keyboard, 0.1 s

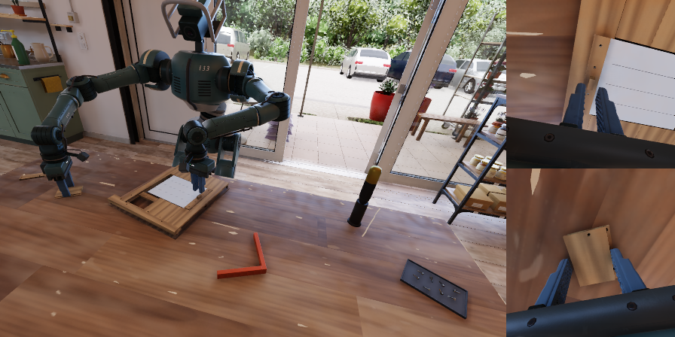R -633 547 686, 0 100 -1, 39 -1 -92, 53. L -150 484 657, 1 100 2, -89 0 45, 16. Base. Camera 563, 4 51 86, 100 -8 0

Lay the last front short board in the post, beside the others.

R> x9
